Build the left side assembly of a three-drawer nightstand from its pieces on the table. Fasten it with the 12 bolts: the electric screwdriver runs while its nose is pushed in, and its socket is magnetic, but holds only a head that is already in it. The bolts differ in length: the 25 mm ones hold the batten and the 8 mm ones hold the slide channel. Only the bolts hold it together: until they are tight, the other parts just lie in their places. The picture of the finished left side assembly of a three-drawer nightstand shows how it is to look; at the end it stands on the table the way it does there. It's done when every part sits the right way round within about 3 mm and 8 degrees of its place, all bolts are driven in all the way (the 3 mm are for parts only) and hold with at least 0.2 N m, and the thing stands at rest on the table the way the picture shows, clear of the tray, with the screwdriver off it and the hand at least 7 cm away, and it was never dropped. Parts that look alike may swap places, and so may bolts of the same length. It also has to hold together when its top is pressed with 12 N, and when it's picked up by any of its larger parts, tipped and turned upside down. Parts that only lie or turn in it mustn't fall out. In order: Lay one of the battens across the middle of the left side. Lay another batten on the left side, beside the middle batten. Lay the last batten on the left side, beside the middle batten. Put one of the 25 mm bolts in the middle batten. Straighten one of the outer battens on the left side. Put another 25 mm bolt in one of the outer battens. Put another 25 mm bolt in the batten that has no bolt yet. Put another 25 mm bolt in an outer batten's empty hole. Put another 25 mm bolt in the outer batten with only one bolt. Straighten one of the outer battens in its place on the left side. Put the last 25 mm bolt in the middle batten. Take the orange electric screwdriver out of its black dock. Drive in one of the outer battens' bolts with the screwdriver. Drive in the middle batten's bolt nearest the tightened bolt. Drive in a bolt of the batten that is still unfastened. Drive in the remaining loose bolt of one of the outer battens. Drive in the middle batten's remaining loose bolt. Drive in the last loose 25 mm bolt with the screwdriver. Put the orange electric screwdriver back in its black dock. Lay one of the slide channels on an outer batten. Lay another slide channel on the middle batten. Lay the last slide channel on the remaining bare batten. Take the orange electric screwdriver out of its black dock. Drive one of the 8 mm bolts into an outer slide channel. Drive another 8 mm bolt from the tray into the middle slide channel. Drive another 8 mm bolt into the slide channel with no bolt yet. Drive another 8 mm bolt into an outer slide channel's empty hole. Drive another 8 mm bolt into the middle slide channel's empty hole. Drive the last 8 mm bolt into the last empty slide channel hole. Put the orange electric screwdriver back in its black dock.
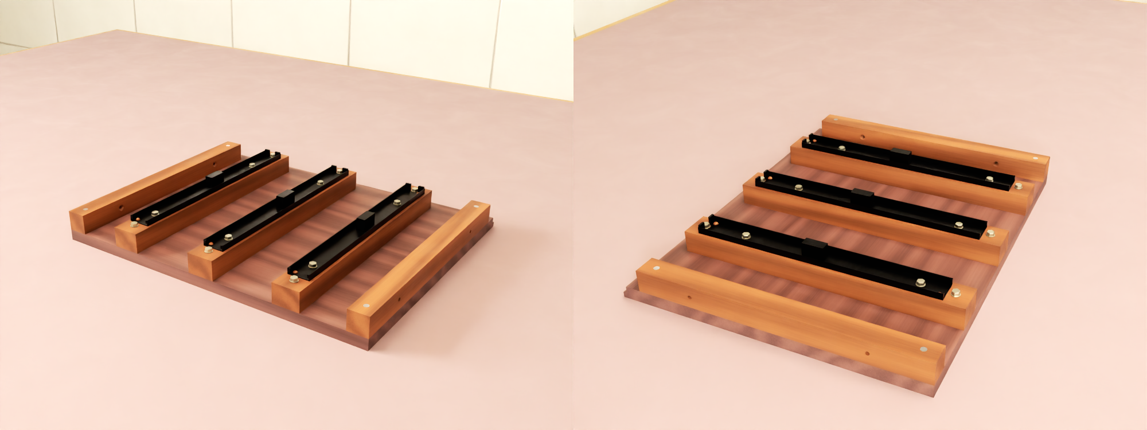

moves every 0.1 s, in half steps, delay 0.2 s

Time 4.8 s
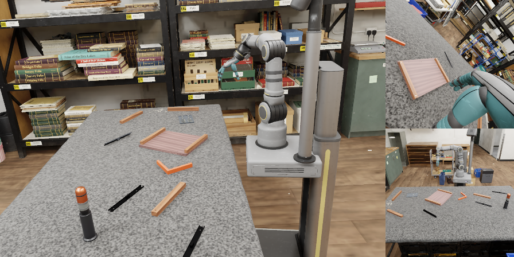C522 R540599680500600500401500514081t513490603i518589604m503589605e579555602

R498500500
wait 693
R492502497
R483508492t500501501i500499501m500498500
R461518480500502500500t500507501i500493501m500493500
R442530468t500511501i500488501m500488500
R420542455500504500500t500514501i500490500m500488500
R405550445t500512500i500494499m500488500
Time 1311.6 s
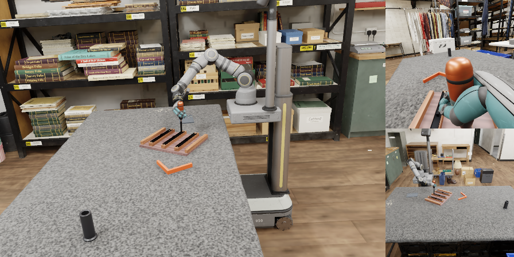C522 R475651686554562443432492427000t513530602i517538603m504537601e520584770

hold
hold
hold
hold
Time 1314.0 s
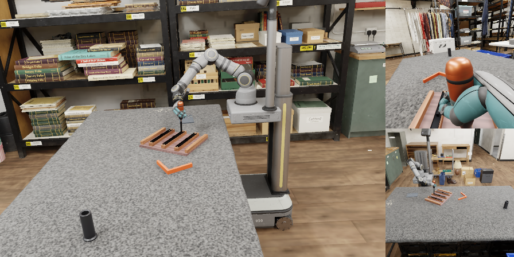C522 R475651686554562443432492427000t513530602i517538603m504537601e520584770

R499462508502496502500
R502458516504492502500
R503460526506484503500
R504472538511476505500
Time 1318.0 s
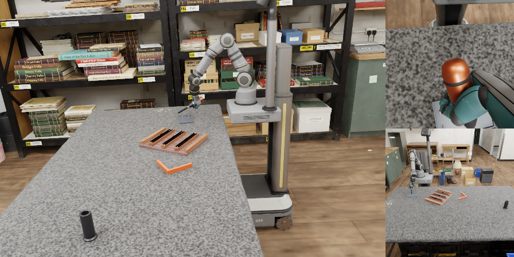C522 R490666780460564566549575456000t512532601i517538603m505537601e547560766

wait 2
B493500500
B478501500
B463502500
B454502500
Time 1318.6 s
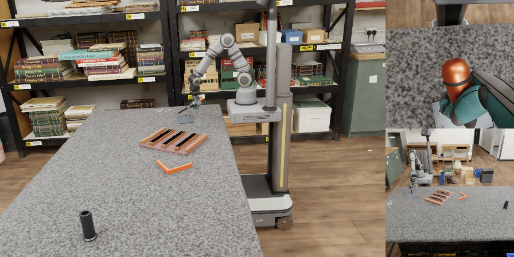C522 R491666780460564566549575456000t512532601i517538603m505537601e547560766

B455502500
B464502500
B480501500
R494500501i498485491
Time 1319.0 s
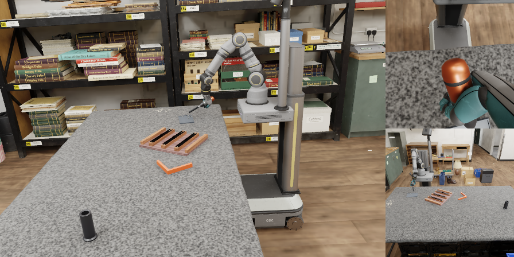C522 R510665779460564566549576456000t512532601i517538603m505537601e564560764

hold
hold
Rt504518493
Ri498486492
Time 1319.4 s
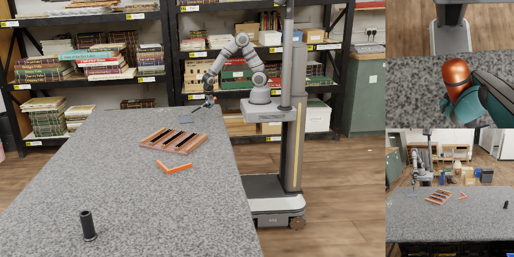C522 R512666778460564566549575456000t512532601i517537603m505537601e569560764

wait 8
Rt505519492
hold
R500502500
R500510500i498485491
R500522500
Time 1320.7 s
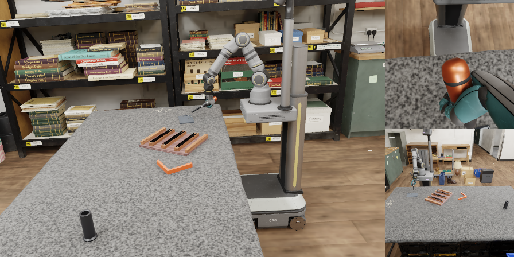C522 R513666778460564566549575456000t513531602i517537603m505537601e569560764

R500530500500502500500
R502534500
R502532498
R502526498
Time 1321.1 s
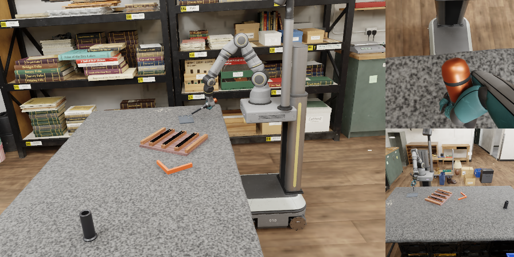C522 R513669778460564566549575456000t513531602i517537603m505537601e567561765

hold
hold
hold
hold
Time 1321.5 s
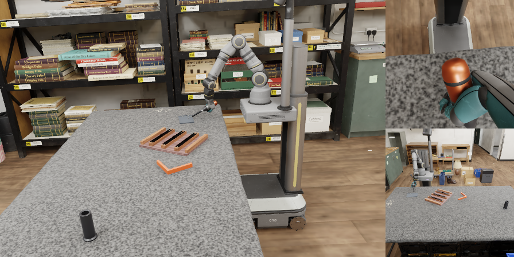C522 R513673778461564566548576456000t513531602i517537603m505537601e564563765

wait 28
R498500502
R498502504500502502500
R497504508500504502500
R495508513500506504500
R494510519502508504500
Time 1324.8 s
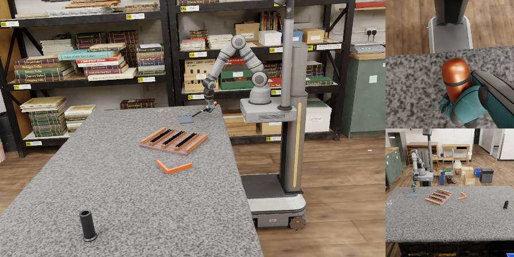C522 R513674778461564566548576456000t513531602i517537603m505537601e564563765

R495514523502508504500
R495514523502508504500
R494516521502508504500
R494514515
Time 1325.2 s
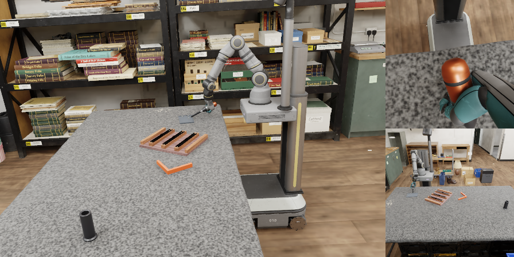C522 R512675781462562569545577455000t513531602i517537603m505537601e562564765

R495514509500504502500
R497510506
R498508504
hold
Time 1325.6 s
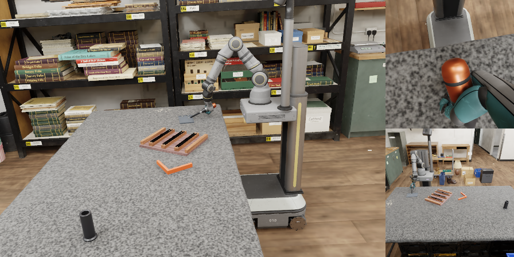C522 R511678784464561571542578454000t513531602i517537603m505537601e560566766

hold
hold
hold
hold
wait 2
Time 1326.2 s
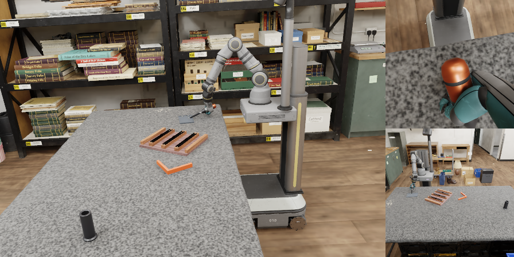C522 R511679784464561571542578454000t513531602i517537603m505537601e559566766

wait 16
Rt505519492
hold
hold
hold
hold
hold
hold
hold
hold
hold
hold
R496498498
R494500499
R490500497
R488500497
R486498498
R484498498
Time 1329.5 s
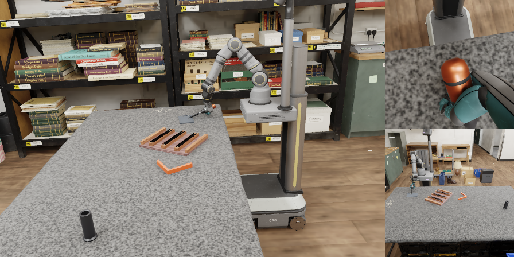C522 R510679784464561571542578454000t513531602i517537603m505537601e558567766

R486498498
R484500498
R484500498
R484500498
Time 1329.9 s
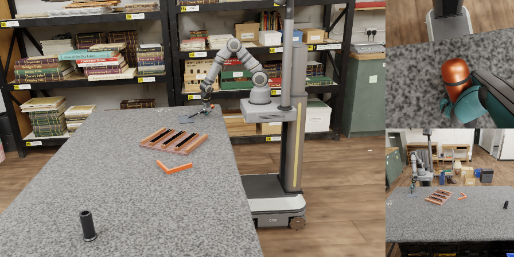C522 R507679783464561571542578454000t513531602i517537603m505537601e557568766

R484498498
R486498500
R486498500
R484498500
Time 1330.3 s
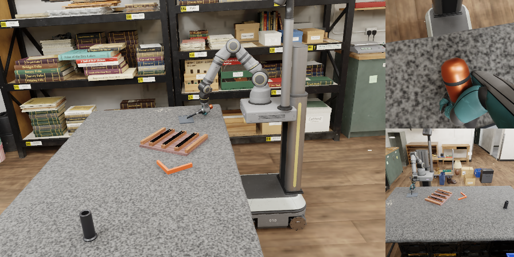C522 R505679783464561571541578454000t513531602i517537603m505537601e556569766

R484498498
R484498498
R484498498
R484498498
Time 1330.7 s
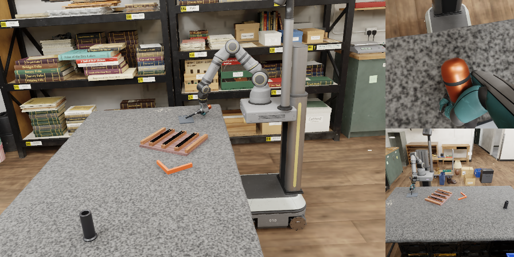C522 R502679783464561571542578454000t513531602i517537603m505537601e555570767

R484498498
R482498498
R484500498
R484500498500500500500
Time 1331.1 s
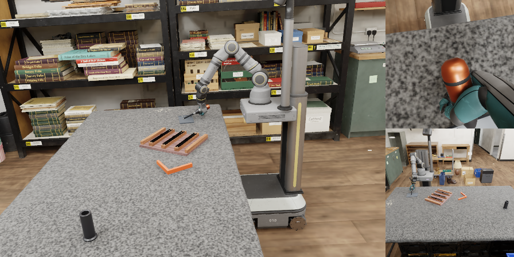C522 R500679783464561571542578454000t513531602i517537603m505537601e554571767

R486500498
R488498497
R488498497
hold
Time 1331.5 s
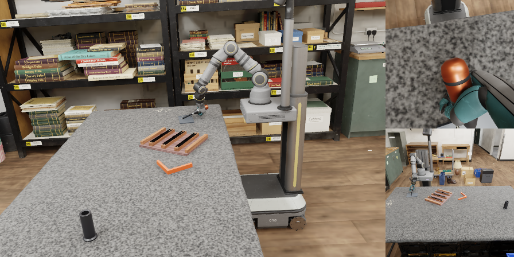C522 R497679782464561571542579454000t513531602i517537603m505537601e552572767

R498498500
R504498502
R508498501
hold
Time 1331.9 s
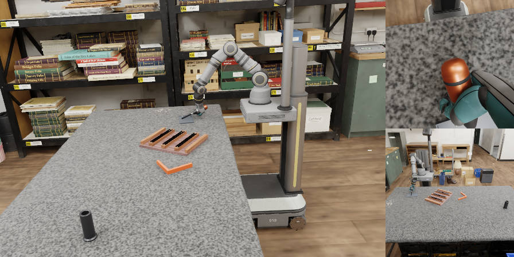C522 R496679782464561571542579454000t513531602i517537603m505537601e551573767

R504498502
hold
hold
hold
hold
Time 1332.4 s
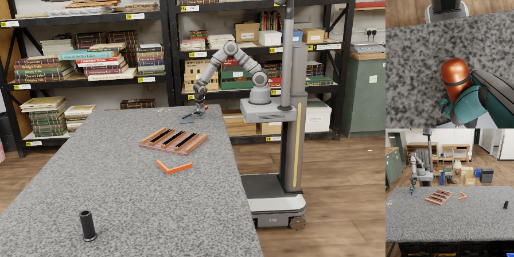C522 R497679782464561571541579454000t513531602i517537603m505537601e552572767

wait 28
R498500498
R496500498
R494500499
R494498499
R494498499
hold
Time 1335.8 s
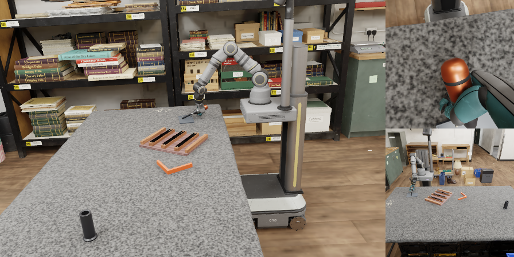C522 R496679782464561571541579454000t513531602i517537603m505537601e552573767

R494498499
hold
R494498499
hold
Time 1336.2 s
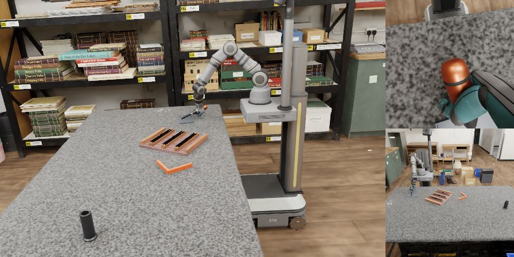C522 R496679782464561571541579454000t513531602i517537603m505537601e551573767

R494498499
R494498501
R494498501
R502498502
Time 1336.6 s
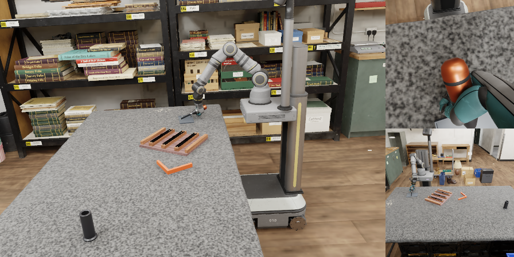C522 R495679781464561571542579454000t513531602i517537603m505537601e551573767

hold
hold
hold
hold
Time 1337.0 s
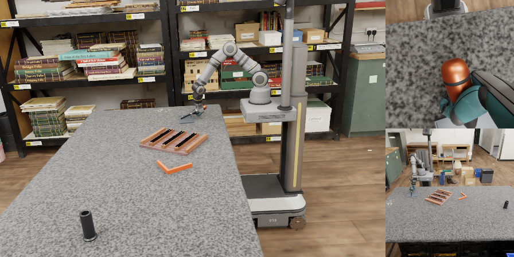C522 R495679781463561571541579454000t513531602i517537603m505537601e551573767

hold
hold
hold
hold
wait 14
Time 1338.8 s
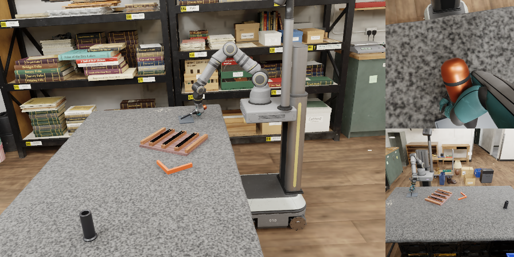C522 R495679782464561571542579454000t513531602i517537603m505537601e551573767

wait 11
R500498502
R502500502
R506500501496502498500
R510500501490504499500
R512500499479508496500
R512502499471512495500
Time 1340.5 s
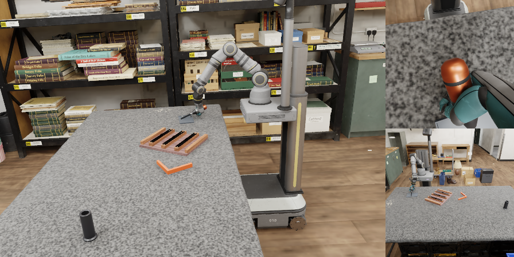C522 R495679782464561571542578454000t513531602i517537603m505537601e551573767

R508502497469512496500
R506502497471512495500
hold
R502500500
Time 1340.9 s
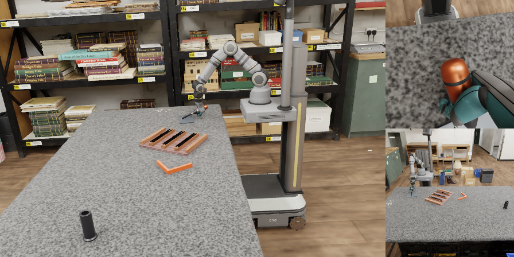C522 R497680781469570565540571443000t513531602i517537603m505537601e553573772

hold
R500498500498500500500
R500498500
hold
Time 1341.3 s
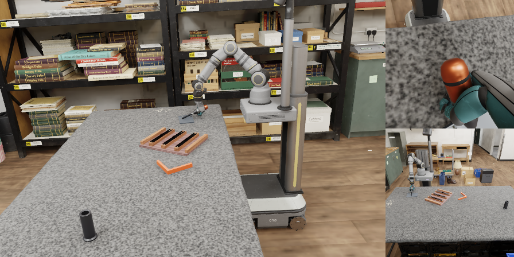C522 R497680781472575560539566436000t513531602i517537603m505537601e553574775

hold
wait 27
R502498502
R504494502
R506490501
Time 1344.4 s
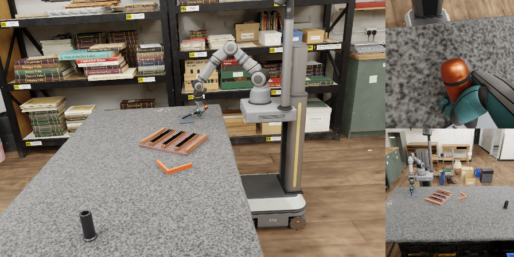C522 R497680781471575559539566436000t513531602i517537603m505537601e553573775

R506486501
R506482499
R504478496
R499476488
